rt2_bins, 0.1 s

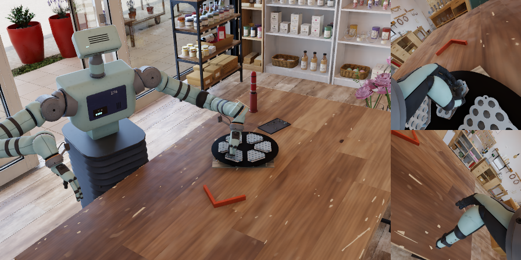R 454 -319 149, 1 0 -100, 98 17 1, 81, tips 13 -11 103, 18 87 105, 3 89 105. L 508 368 35, -17 -19 -97, -83 56 3, 5, tips 14 -26 90, 15 -52 91, 5 -36 62. Base. Camera 1685 -595 1007, -73 49 -48, 59 81 -7

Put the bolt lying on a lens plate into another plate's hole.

0 128 128 128 128 128 128 0 128 128 128 128 128 128 128 128 128 128 128 128 128 128 128 250 128 127 128 128 129 127 128 128 128 128 128 128
